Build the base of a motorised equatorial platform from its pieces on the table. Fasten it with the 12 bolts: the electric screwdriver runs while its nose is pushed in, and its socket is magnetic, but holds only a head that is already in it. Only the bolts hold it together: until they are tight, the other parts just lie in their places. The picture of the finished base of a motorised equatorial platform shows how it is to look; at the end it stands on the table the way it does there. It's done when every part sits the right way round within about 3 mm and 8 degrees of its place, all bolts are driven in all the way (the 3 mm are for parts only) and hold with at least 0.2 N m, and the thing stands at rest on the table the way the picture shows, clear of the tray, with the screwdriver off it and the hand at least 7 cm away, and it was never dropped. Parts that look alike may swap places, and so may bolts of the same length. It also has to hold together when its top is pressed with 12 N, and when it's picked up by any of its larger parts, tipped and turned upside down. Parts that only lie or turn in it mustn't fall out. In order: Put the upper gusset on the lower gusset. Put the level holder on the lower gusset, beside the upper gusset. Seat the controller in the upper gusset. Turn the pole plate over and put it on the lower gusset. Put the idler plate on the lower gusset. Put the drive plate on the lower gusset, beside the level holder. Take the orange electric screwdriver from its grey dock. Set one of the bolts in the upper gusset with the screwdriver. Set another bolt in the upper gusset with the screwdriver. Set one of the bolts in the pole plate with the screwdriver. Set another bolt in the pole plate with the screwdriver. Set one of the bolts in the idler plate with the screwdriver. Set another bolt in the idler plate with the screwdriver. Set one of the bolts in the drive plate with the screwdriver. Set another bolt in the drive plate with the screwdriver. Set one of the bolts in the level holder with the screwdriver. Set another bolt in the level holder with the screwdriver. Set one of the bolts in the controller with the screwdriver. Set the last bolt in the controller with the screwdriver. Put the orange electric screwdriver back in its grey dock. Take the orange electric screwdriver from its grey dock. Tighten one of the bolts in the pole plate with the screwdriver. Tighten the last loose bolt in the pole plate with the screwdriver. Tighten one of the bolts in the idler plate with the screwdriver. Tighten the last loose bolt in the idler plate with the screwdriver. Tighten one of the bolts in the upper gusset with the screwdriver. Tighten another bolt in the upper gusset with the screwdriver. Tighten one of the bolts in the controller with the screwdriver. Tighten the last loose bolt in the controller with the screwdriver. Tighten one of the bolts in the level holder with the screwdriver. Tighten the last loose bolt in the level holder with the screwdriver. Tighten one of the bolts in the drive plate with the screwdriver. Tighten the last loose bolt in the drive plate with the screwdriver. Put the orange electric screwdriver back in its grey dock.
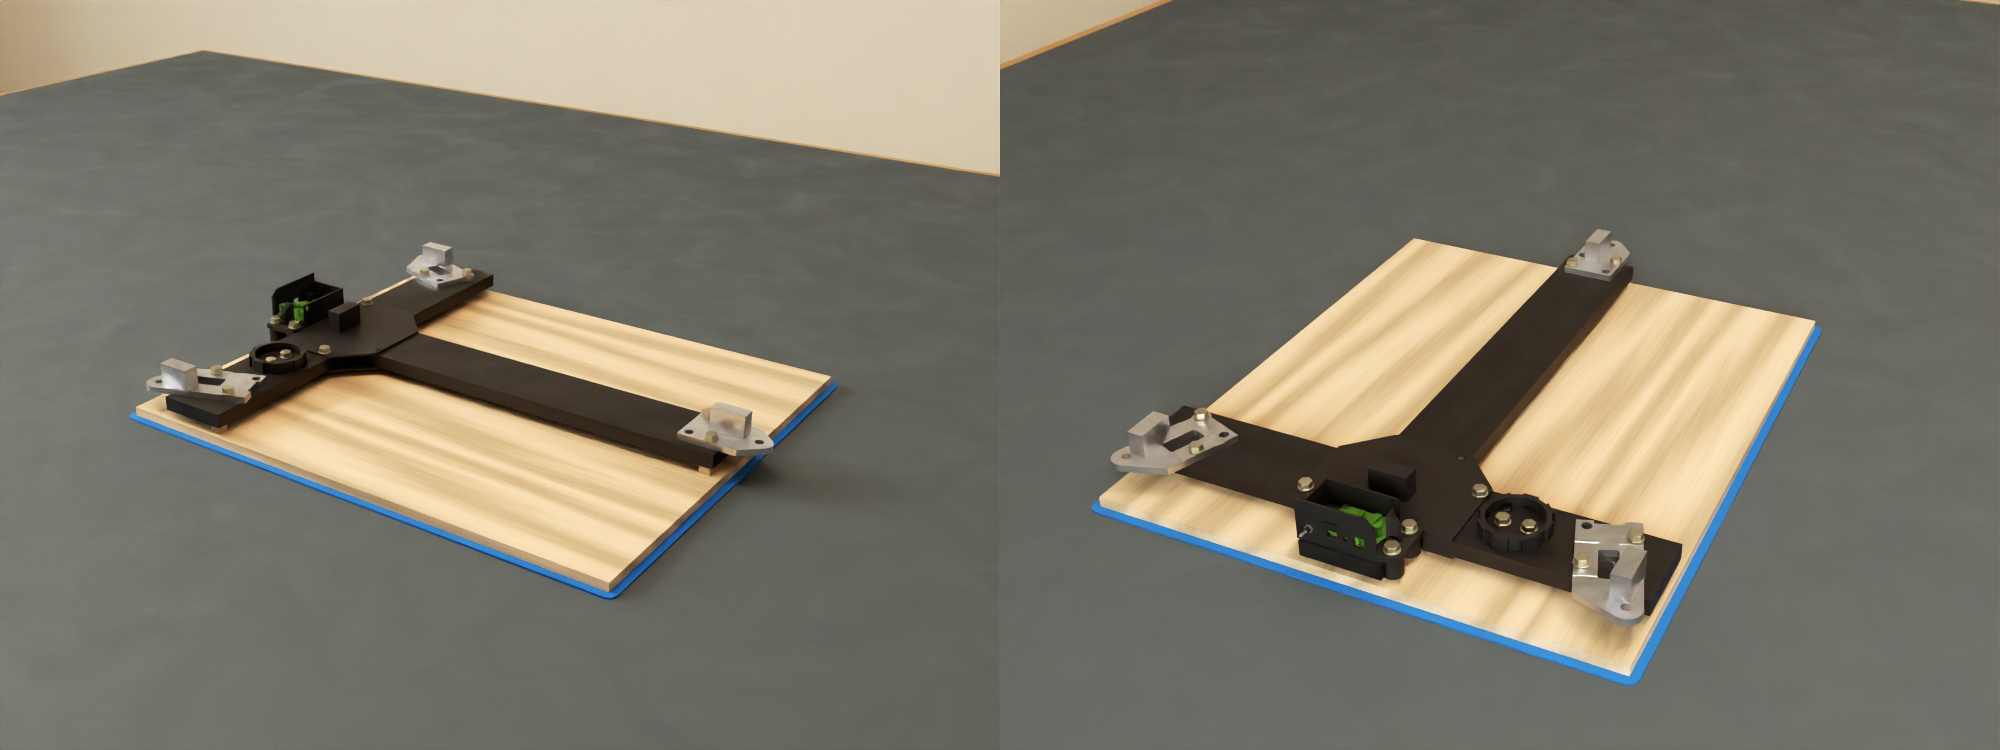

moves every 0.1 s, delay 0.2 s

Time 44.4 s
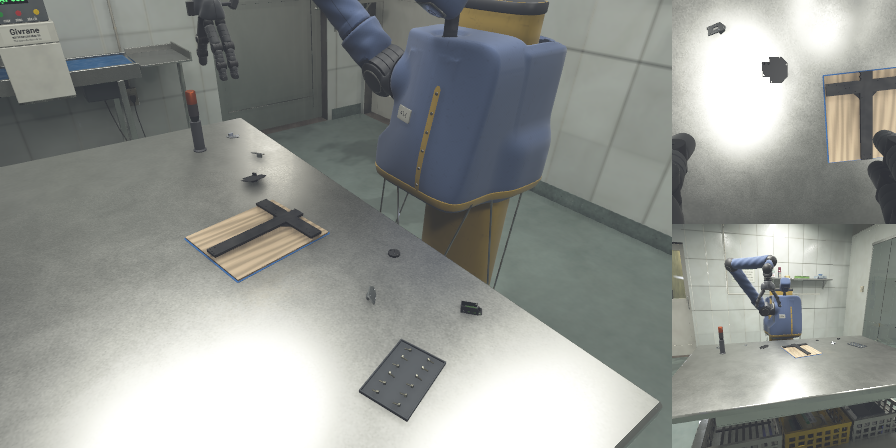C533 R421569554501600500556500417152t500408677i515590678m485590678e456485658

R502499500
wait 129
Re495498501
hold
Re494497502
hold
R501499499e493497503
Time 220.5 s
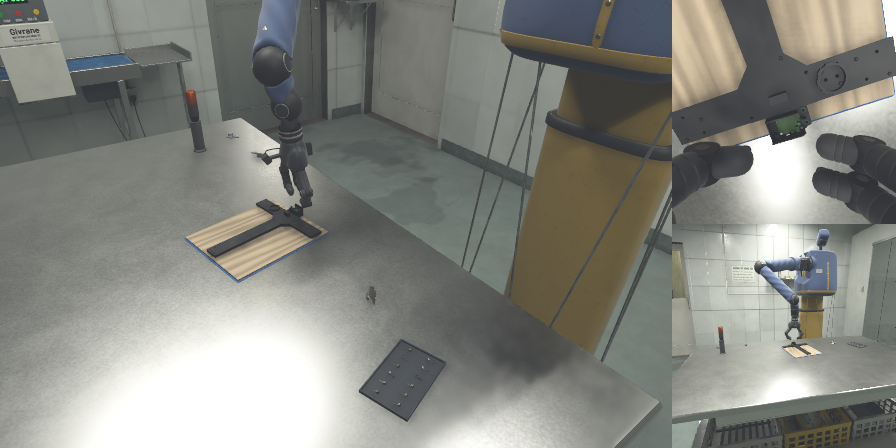C533 R475649517507600504463499593048t500464659i515535661m485535660e475490594

R507493489500504501500i500507506m500507506
R511492480500506501500t500493504m500502502
R515492471500508501500t500498501e493502482
R518493464500511501500t500500499
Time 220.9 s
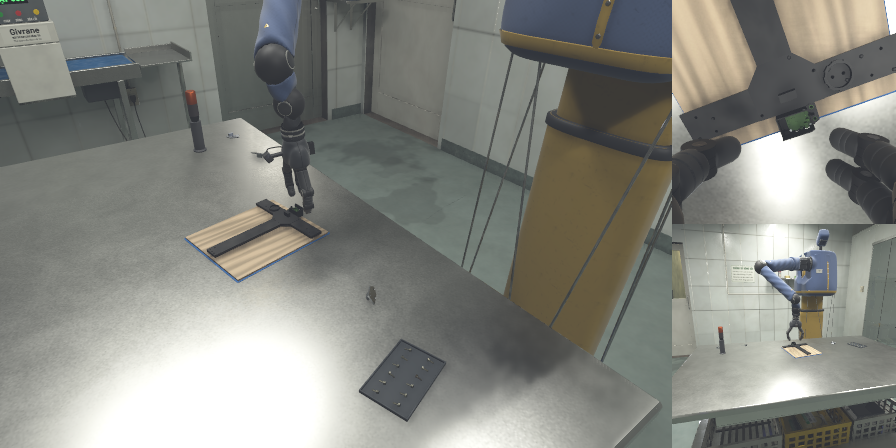C533 R477647514507600504467499594079t500449677i515550678m485550678e474490593

R521496459499513501500
R523499457499513501500
R523499456499513501500e491512464
R523499456500514501500
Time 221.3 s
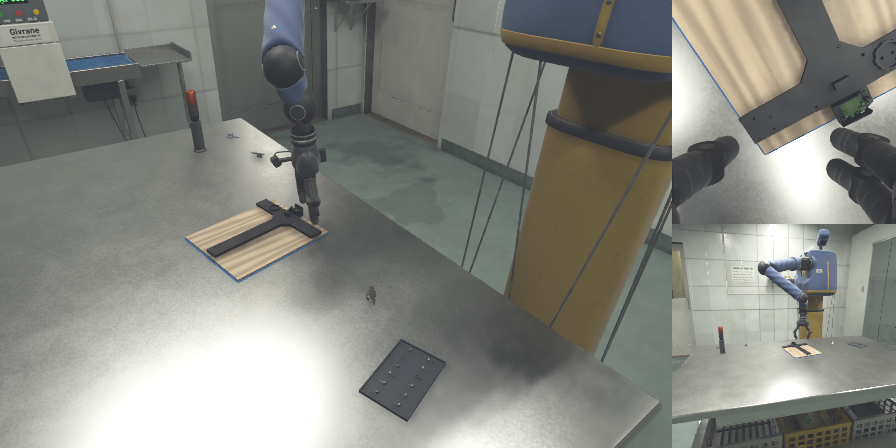C533 R485645498506600502484499599080t500448676i515551678m485551678e471493583

R523498457500514501500
R523497458499514501500
R525498458499514501500
R525498457500513502500e497513459
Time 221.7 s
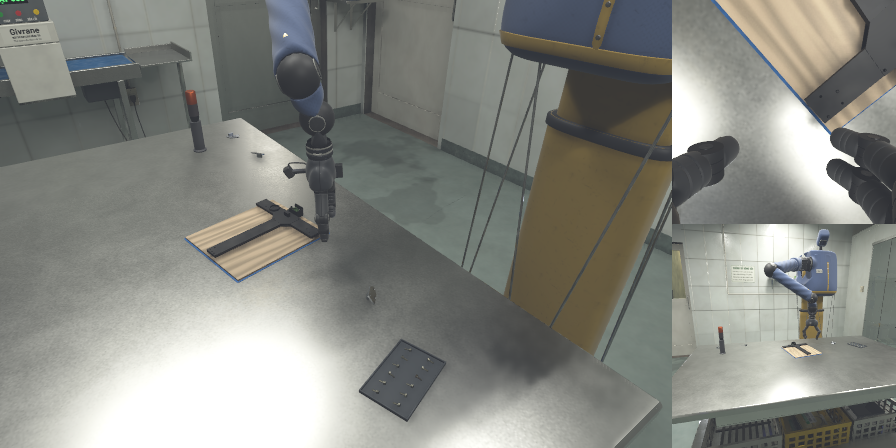C533 R496645476504600500508499600080t500448676i515551678m485551678e467500563

R524499457500513502500
R523500457500514501500
R523500457500514501500
R523499457500513502500e503512455
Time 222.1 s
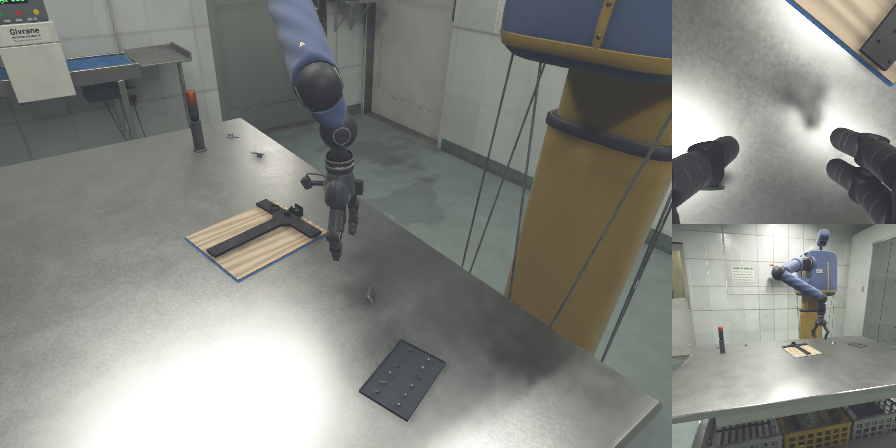C533 R504645460503600500526500597080t500448676i515551678m485551678e466504549

R522499458500513502500
R520499463500512501500
R517499470500510501500
R512498478500507501500
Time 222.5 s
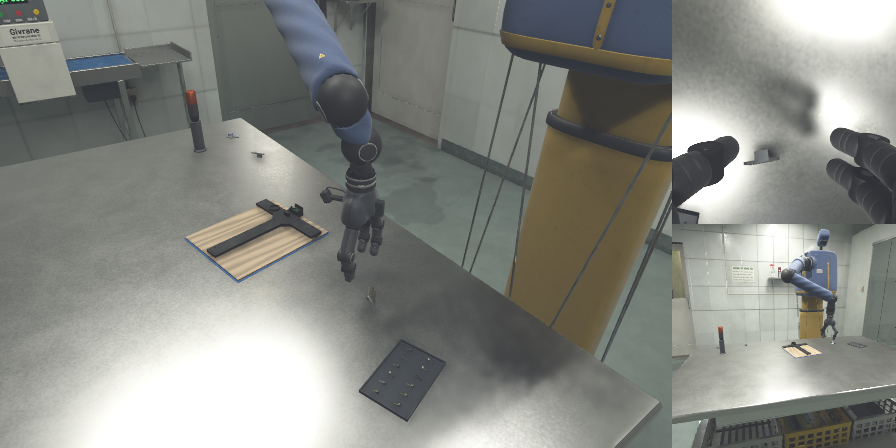C533 R514645441501600500545500589080t500448676i515551678m485551678e468510529

R508498485500504501500
R505498492
R503499497500501500500
hold
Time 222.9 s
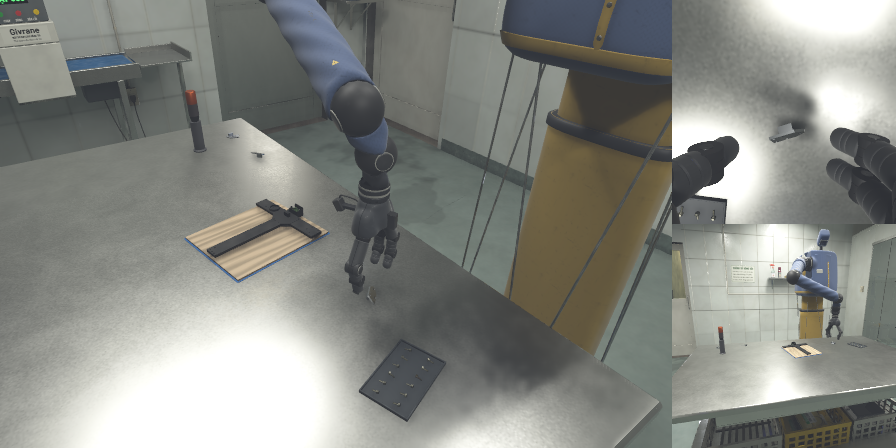C533 R518645432500600500553500585080t500448676i515551678m485551678e470514517

R501499500
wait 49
Rt500503500i500497500m500498500
R501501500500496500500t500509492i500489490m500489490
R501505501500491500500t500512488i500488488m500488488
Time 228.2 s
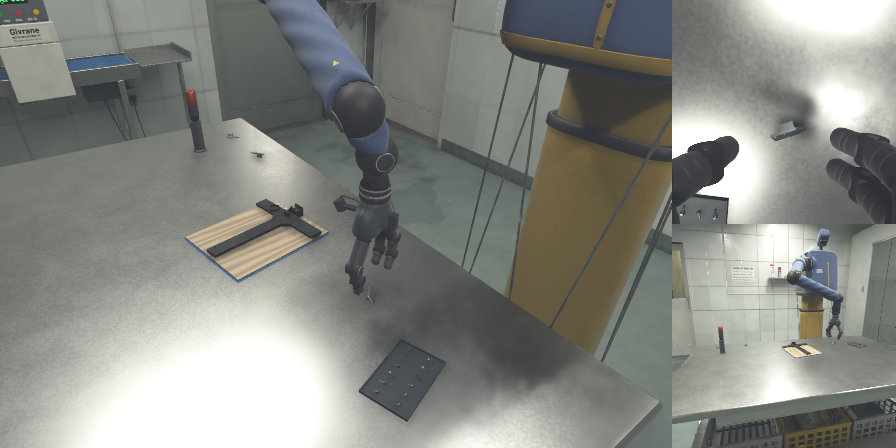C533 R518645432500600500554500584080t500448676i515551678m485551678e470514517

R501512501500483499500t500512484i500488484m500488483e501500499
R501517501500476499500t500509494i500499500m500499500
R500520501499472499500t500507500i500496501m500496501
R500521502499471498500t500511500i500492500m500492501
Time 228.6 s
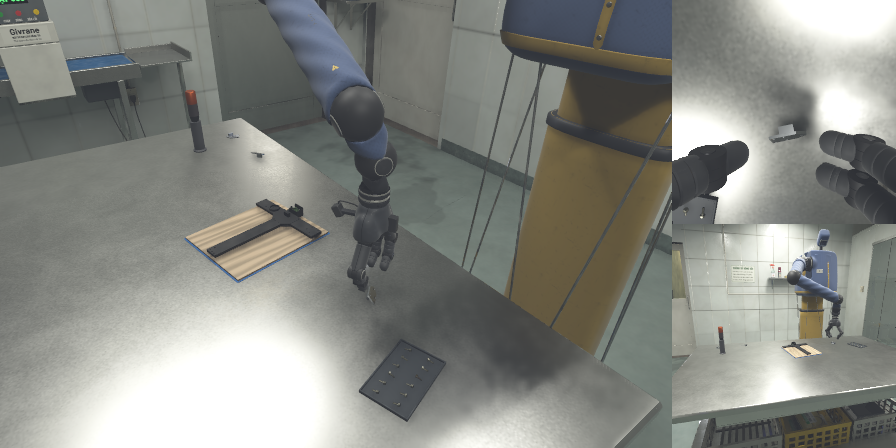C533 R518649432501600500537500593051t500462663i515536664m485536664e471514516

R500515502499477499500t500512497i500488496m500487496
R501509501499485499500t500509497m500491497
R502504500500493500500t500504498i500495497m500495497
R501500501500498500500t500487501i500508497m500508496
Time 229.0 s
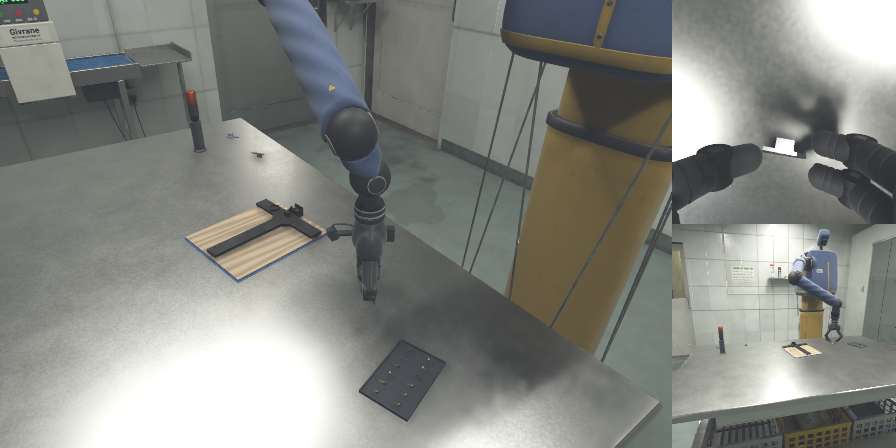C533 R518657433503600500502500600034t500473662i515530665m485530665e471515515

R501499500t500487498i500509497
Ri500508498
hold
Rt500499500
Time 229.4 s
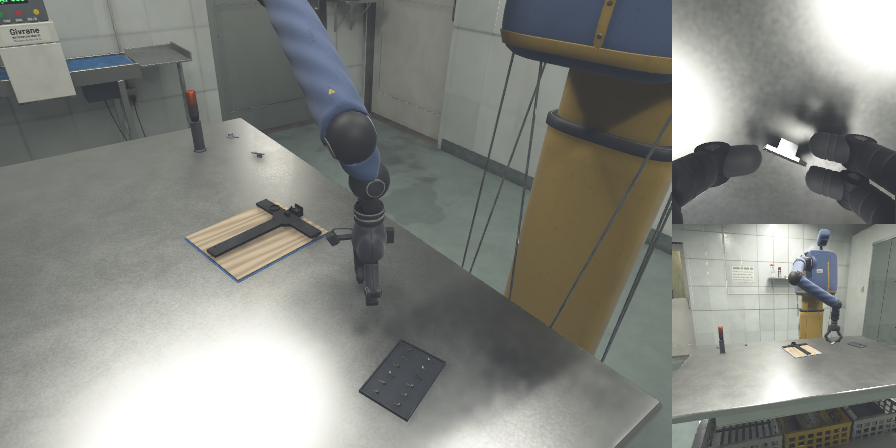C533 R518658433503600500496500600044t500466660i515533661m485533661e471515515

hold
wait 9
R501500500500504501500
R501502501501511501500e501504500
R501503501501512501500
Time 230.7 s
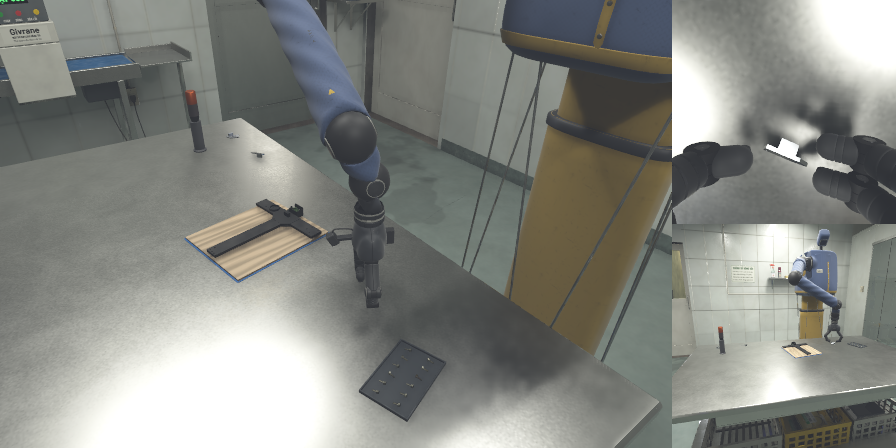C533 R518658433503600500497501600048t500464659i515534660m485535660e471516515

R500503501
R500504501
R501504501
R502504500500500500500
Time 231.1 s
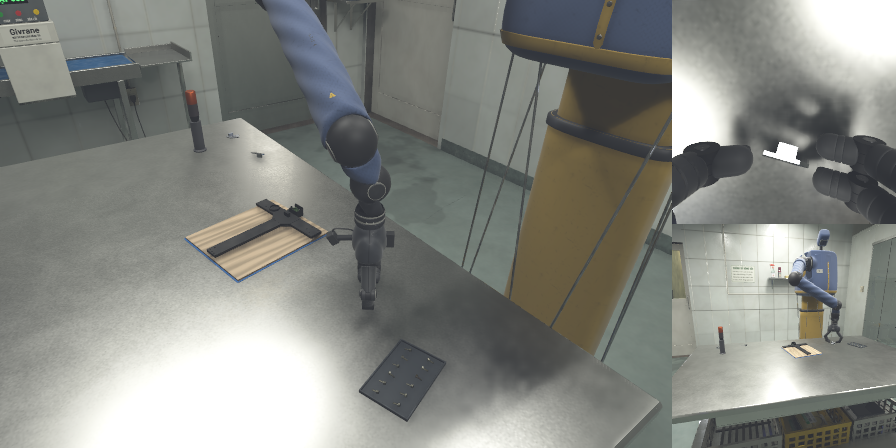C533 R517660433502600500509500600048t500464659i515534660m485535660e472517515

R501503500
R501503500
R501503500
R501504500
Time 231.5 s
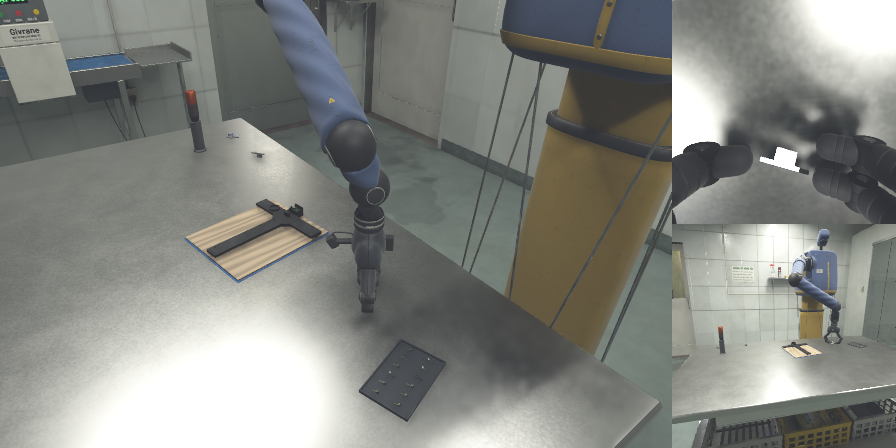C533 R517662434502600500509500600048t500464659i515534660m485535660e472519515

R501504500
R501502500
R501498500
hold
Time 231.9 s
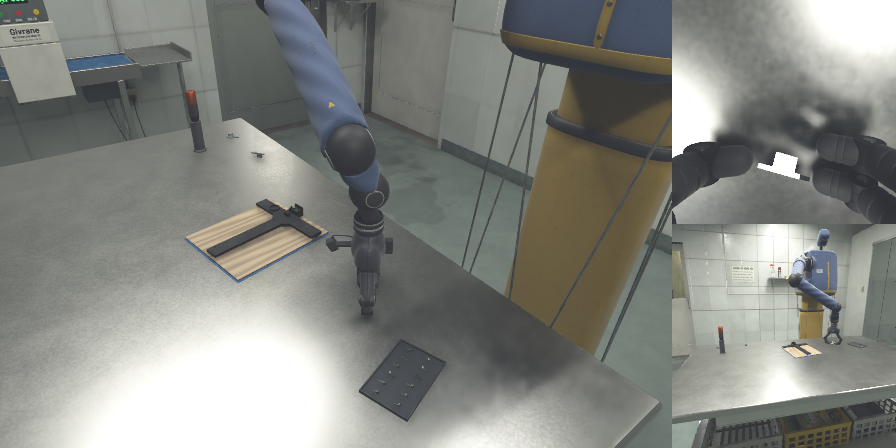C533 R517664434502600500509500600048t500464659i515535660m485535660e473520515

hold
hold
R502499500
hold
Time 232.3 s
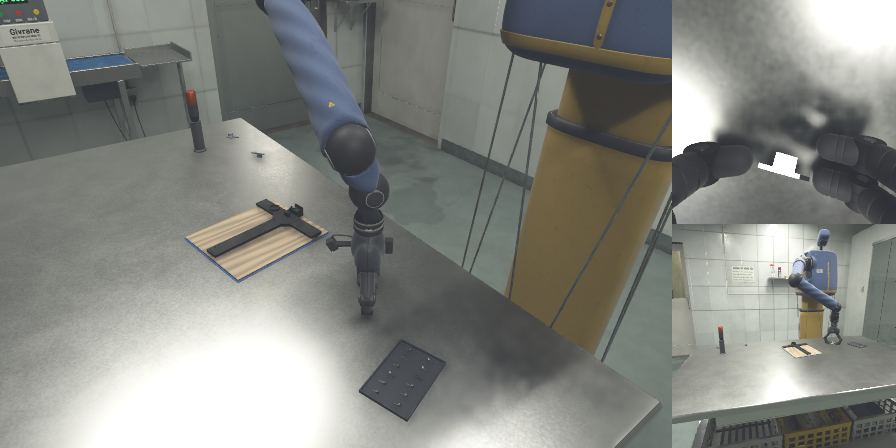C533 R517664434502600500509500600048t500464659i515535660m485535660e473519515

hold
Rt500505500i500495500m500495500
R501499499
Ri500495500m500495500
Rt500505500i500495500m500495500
Rt500502499i500499500m500499499
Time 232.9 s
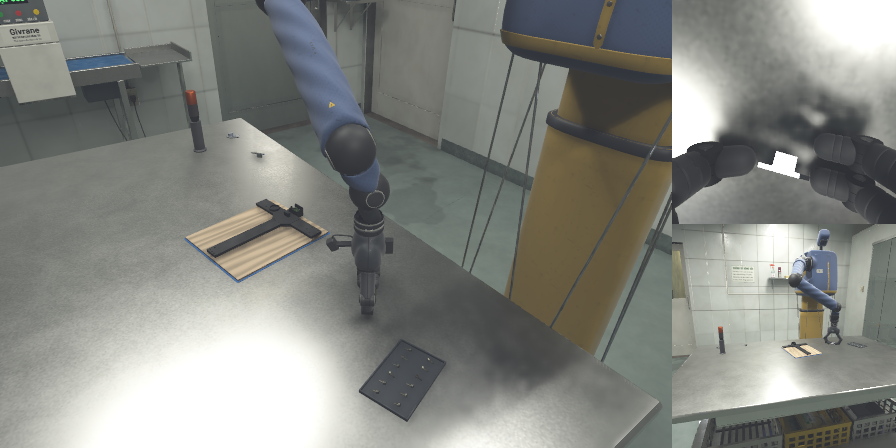C533 R517664434502600500509500600042t500467659i515531660m485531660e473520515

R501498500
Rm500499499
Rt500502499m500497499
hold
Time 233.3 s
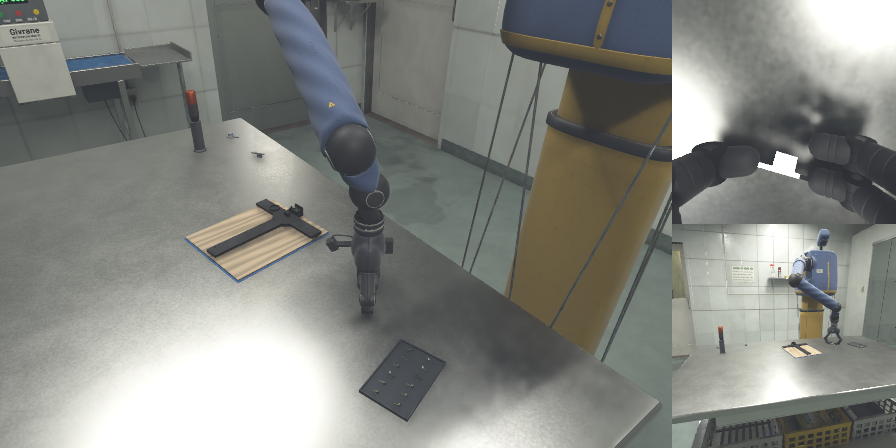C533 R517664434502600500509500600038t500469659i515529660m485531660e473520515

Ri500499500
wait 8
R501496499
R501493499500502499500
R501489500499508498500
R501487500498515496500
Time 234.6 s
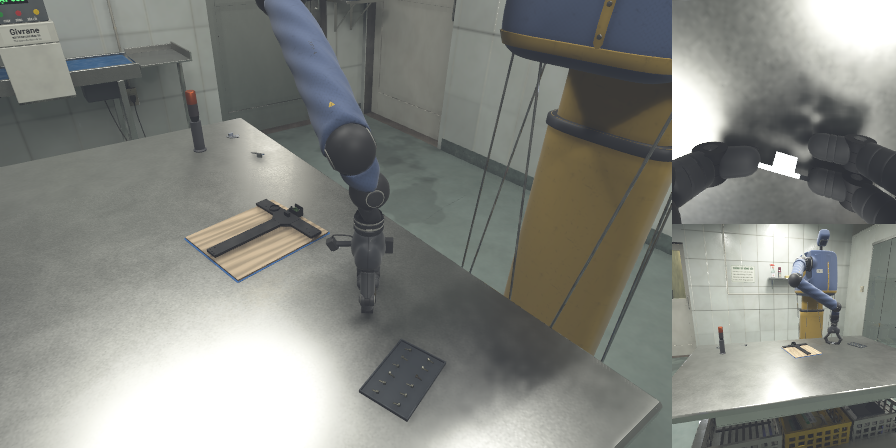C533 R517663433502600500509500600037t500470658i515528660m485530660e473519515

R502486500497525492500
R504488500496534488500
R505490498497540484500
R505492497498544482500e505516547
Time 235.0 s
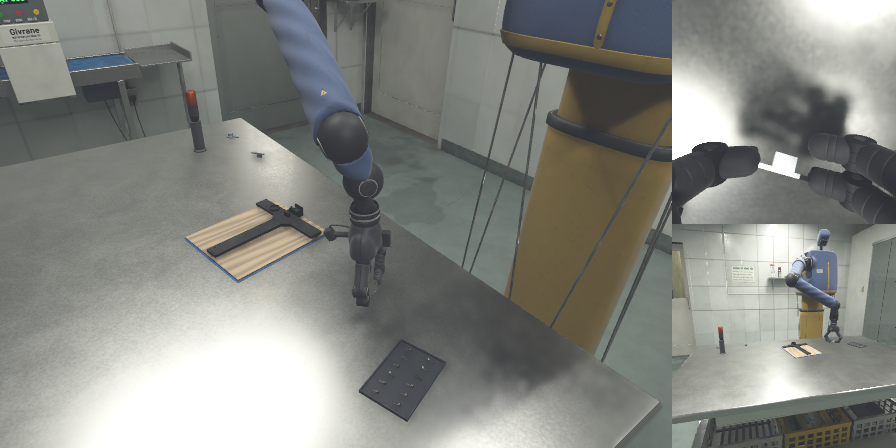C533 R518658433509600496532501595037t500470658i515528660m485530660e471519523

R505492496500545480500
R506492496502544478500
R506492496504543476500
R506492495506541474500
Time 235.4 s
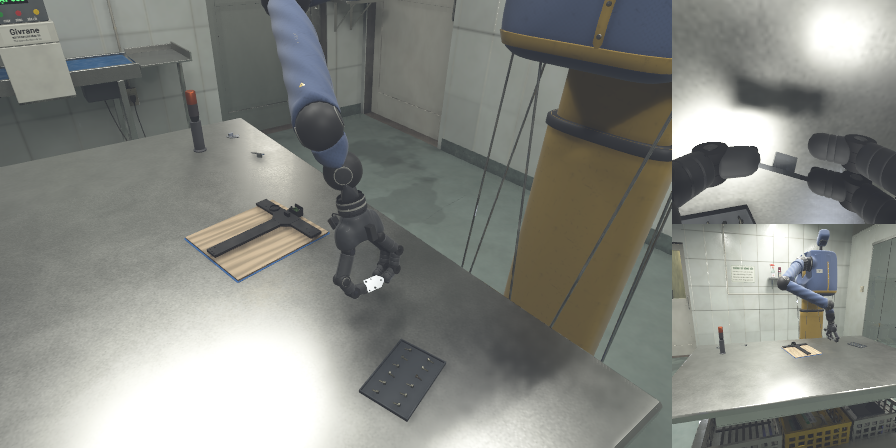C533 R520655432527595482581487557037t500470658i515528660m485530660e473526542

R505492495508539473500e513518528
R505492494510538471500
R505491494511537470500
R506492494513535468500
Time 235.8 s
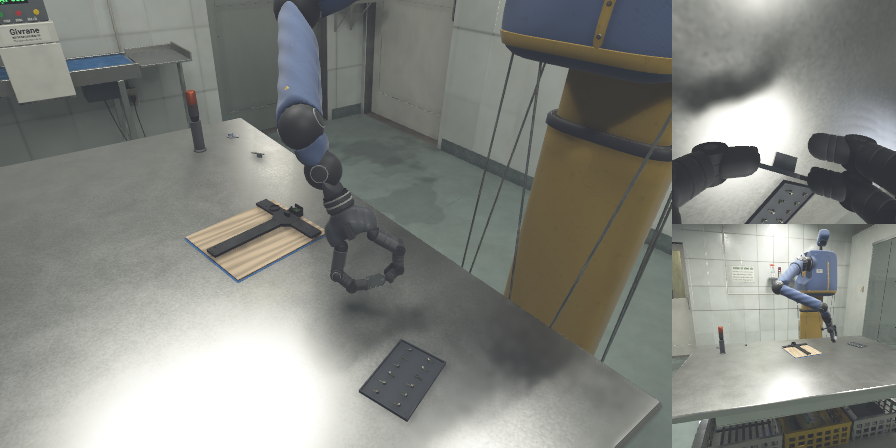C533 R523651430546583468587451497037t500470658i515528660m485530660e479535556

R505494494515532467500
R504497494517530466500e516523507
R504500494518528464500
R503504493519526463500
